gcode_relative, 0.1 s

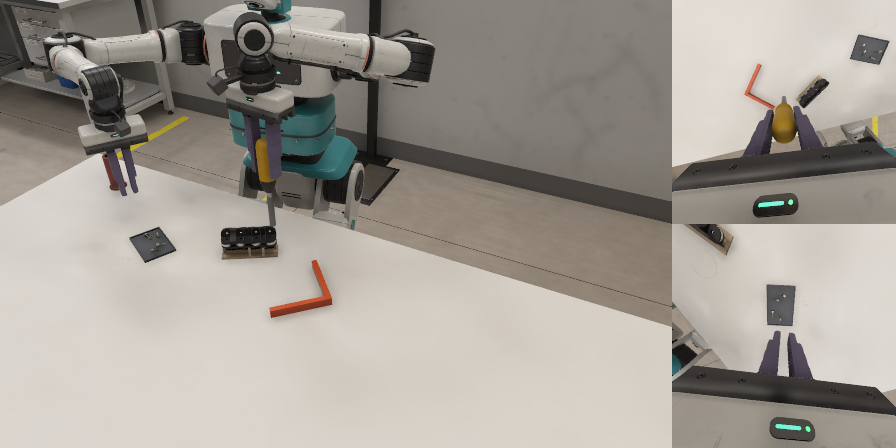R 450 -220 156, -5 -6 -100, 73 -68 1, 14. L 470 148 278, 0 0 -100, -32 -95 0, 36. Base. Camera 1291 561 799, -77 -25 -59, -30 95 -2

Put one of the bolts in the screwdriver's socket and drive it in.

T1 G91 G1 X0.2 Y4.5 Z-6.8 A-0.1 B0.2 C-6.8 S14.0
T2 G91 G1 X0.0 Y0.0 Z0.0 A0.0 B0.0 C0.0 S0.0
